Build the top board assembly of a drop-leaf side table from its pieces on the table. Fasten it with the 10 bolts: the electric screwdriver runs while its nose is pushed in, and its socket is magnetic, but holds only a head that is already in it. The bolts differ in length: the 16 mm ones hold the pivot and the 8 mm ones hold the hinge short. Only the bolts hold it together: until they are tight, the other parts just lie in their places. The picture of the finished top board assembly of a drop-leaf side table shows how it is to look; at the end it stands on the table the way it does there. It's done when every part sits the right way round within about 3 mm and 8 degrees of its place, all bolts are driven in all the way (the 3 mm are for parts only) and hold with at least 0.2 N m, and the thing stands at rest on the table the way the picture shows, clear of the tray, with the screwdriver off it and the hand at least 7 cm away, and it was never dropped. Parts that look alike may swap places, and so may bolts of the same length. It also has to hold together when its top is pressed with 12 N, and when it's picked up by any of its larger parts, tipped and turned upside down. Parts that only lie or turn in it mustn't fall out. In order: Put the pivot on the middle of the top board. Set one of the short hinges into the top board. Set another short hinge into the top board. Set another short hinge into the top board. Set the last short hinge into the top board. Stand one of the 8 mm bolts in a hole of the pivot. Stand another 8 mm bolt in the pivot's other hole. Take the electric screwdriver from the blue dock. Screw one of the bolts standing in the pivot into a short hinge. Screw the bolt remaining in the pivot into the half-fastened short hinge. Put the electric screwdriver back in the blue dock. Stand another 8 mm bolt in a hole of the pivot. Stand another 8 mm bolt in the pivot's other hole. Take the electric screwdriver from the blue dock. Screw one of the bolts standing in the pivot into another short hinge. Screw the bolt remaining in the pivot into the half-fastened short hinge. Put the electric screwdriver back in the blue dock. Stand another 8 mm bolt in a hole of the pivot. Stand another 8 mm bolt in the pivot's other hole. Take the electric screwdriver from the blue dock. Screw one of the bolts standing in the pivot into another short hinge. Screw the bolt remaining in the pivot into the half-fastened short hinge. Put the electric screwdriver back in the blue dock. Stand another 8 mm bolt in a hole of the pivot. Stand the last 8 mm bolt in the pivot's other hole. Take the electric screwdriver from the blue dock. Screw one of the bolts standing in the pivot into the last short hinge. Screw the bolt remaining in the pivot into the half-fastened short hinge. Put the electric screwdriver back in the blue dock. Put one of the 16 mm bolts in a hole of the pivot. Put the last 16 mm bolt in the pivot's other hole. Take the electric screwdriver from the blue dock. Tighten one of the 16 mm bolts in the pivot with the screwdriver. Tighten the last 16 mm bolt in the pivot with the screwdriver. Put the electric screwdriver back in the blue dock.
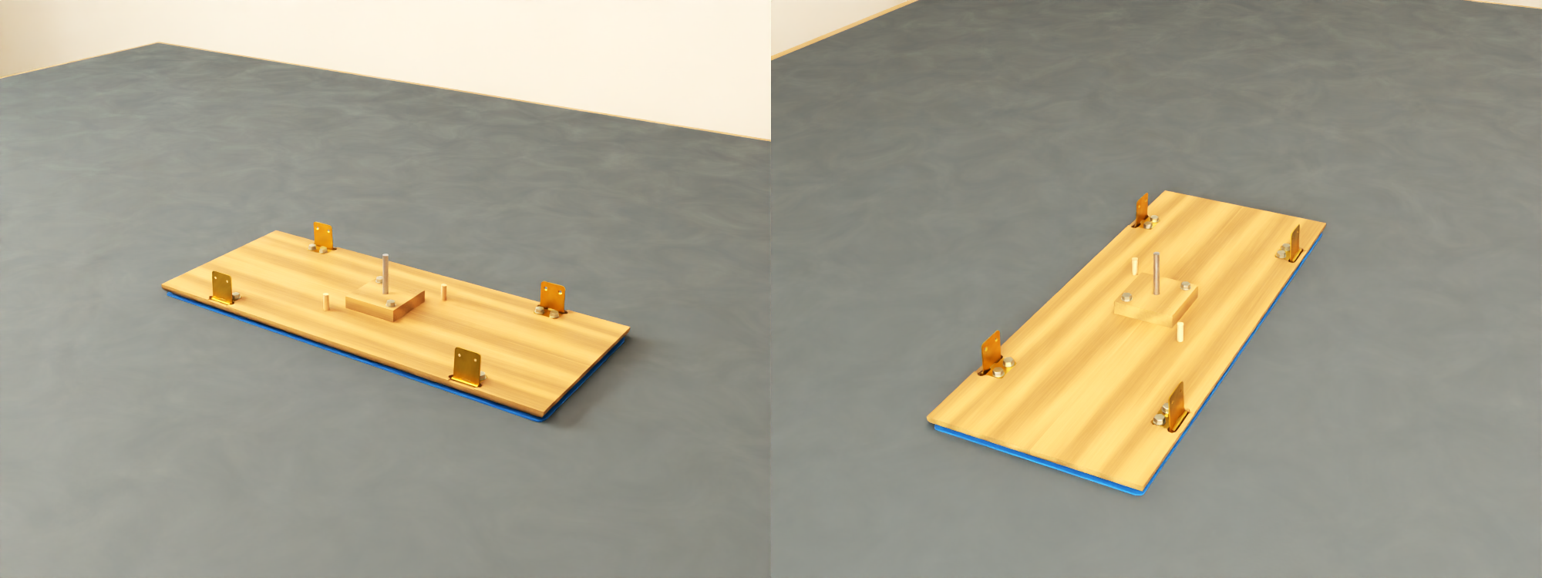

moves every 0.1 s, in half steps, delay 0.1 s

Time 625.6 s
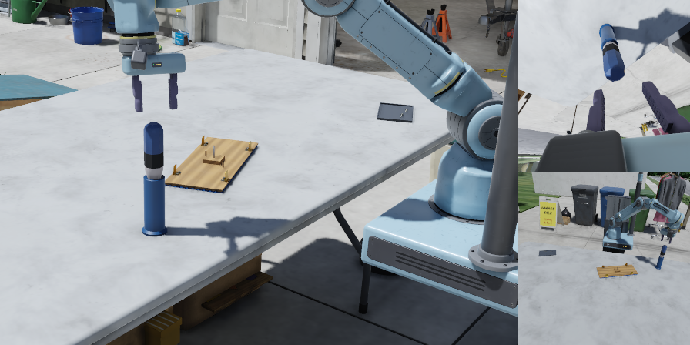C522 R452610593506598484594500535050e530554606

B500473500
B500462499
B500452499
B500445499
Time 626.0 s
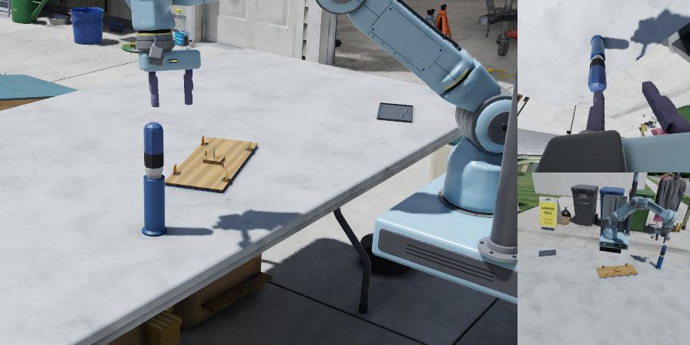C522 R462610607506598484594500534050e540554619

B500441499
B500438499
B500438500
B500442500
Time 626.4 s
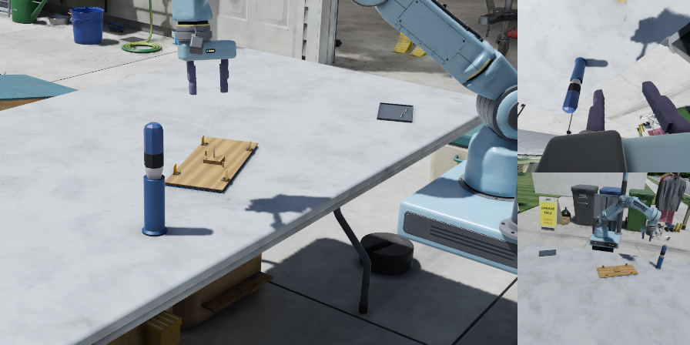C522 R476610626506598484594500534050e552554636

B500447499
B500455499
B500464499
B500476500
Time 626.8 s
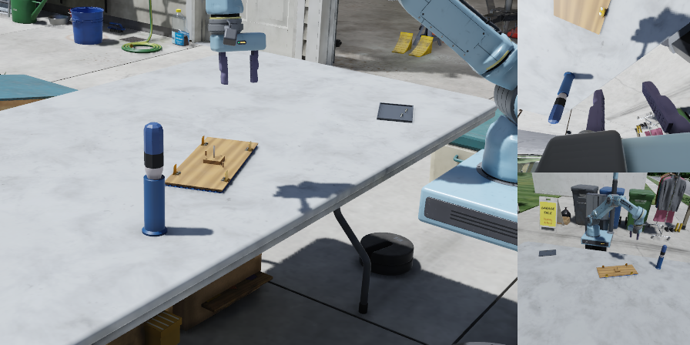C522 R489610644506598483594500534050e566554654

B500489500
hold
hold
hold
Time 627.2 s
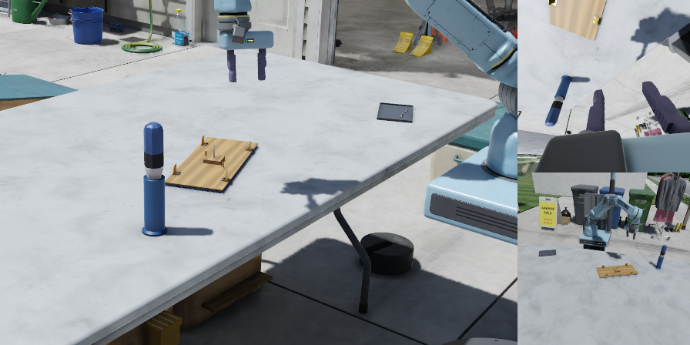C522 R492610647506598484594500534050e570554660

hold
hold
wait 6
R500500500500500500461
R511504514
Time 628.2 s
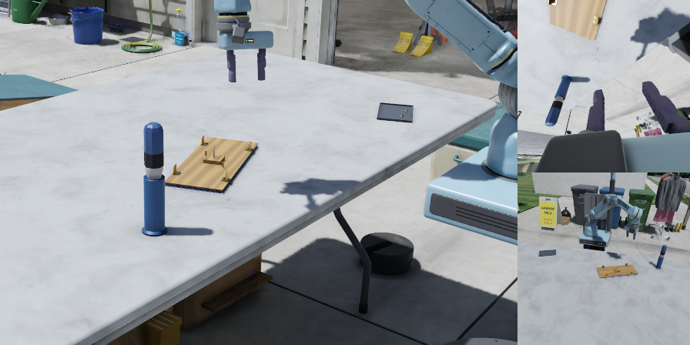C522 R492610647506598484594500534049e570554660

R529508533497502500500
R545512554493506498500
R553518568494506497500
R559524577494508497500
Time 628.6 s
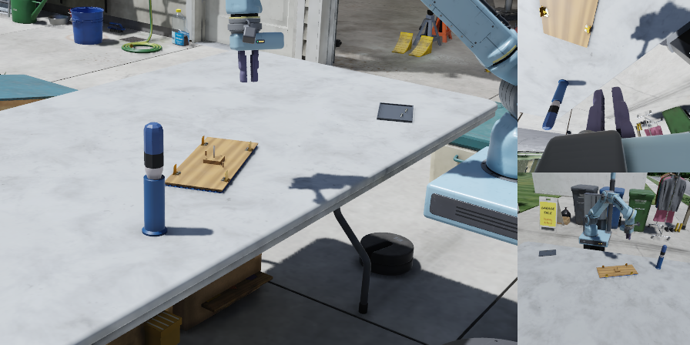C522 R499613656506598481595500531011e574548664

R559522577492508497500
R560520578489510497500
R560518578489510497500
R562520574490510498500
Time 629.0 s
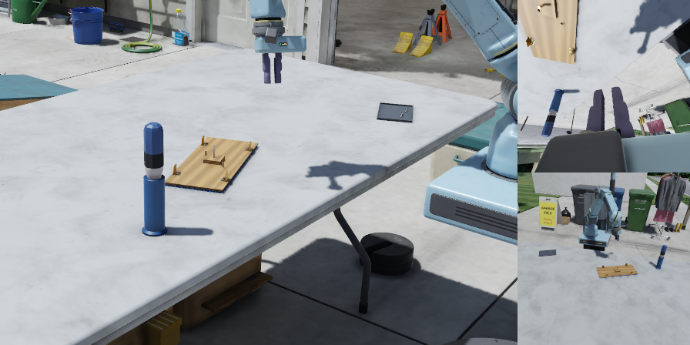C522 R512618673507596473597500525011e582540673

R562522571490510498500
R562522574489512497500
R559522579487512495500
R559524577487512495500
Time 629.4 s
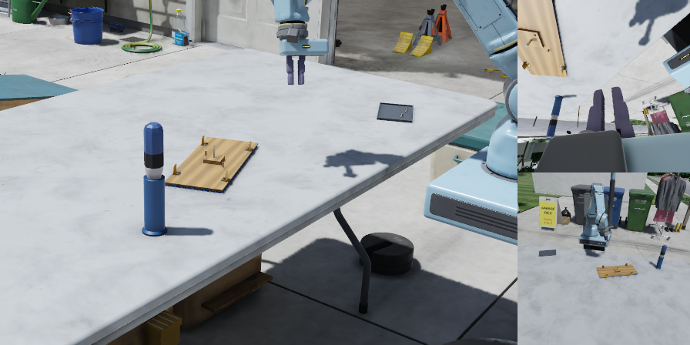C522 R526623692506593464599500516011e590536685

R561524577487512498500
R562524574486512500500
R559524574487512498500
R555524572487512498500
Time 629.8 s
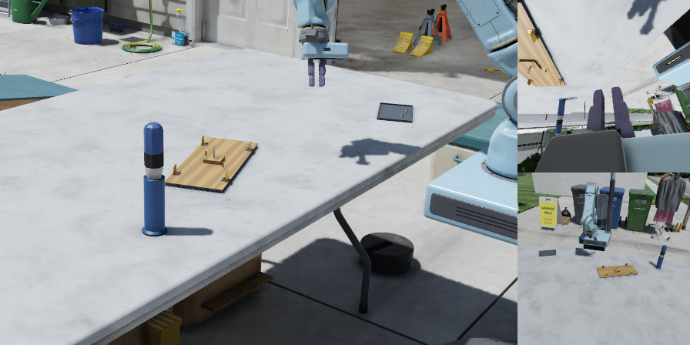C522 R538628706503589455600500508011e593536693

R555520572486512500500
R556520574486514500500
R559522574486514500500
R560522572486514500500
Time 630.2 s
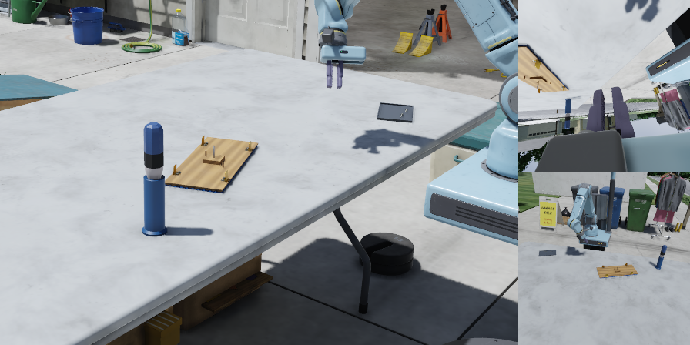C522 R550632722499584446600500498011e597538705

R560518570487512501500
R559518568487512501500
R557520570486514502500
R556522571486514502500
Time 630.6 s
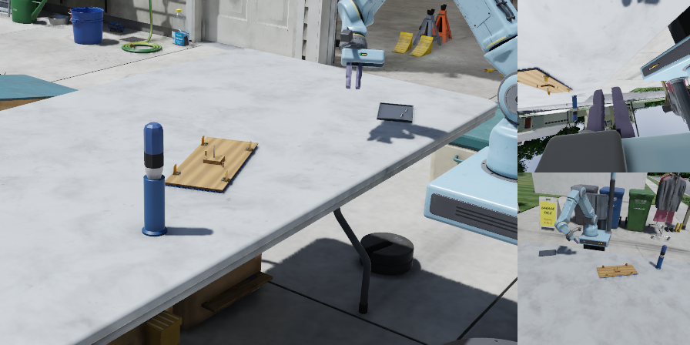C522 R564637740491577437599500487011e603544721

R557522570489512503500
R557524572489512503500
R557524575489512503500
R559524579489510503500
